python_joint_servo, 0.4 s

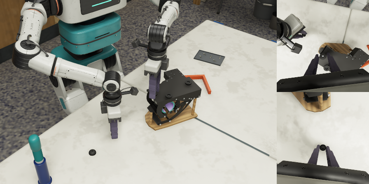R joints 84 38 -105 88 -94 71 -9, 496 -208 13, -1 0 -100, 87 -50 -1, 28. L joints 89 -5 -83 52 85 -95 86, 541 -40 166, 0 0 -100, -50 87 0, 37. Torso joints 338. Base. Camera 1258 -737 971, -59 51 -63, 64 77 2
right.servo_j([1.465, 0.661, -1.833, 1.532, -1.643, 1.240, -0.155])
right.gripper.move(0.028)
left.servo_j([1.553, -0.079, -1.446, 0.904, 1.479, -1.658, 1.503])
left.gripper.move(0.037)
torso.move(0.338)
base.move(0.000, 0.000, 0.000)

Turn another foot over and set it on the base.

right.servo_j([1.502, 0.691, -1.804, 1.576, -1.608, 1.273, -0.154])
right.gripper.move(0.025)
left.servo_j([1.578, -0.040, -1.406, 0.963, 1.498, -1.682, 1.524])
left.gripper.move(0.044)
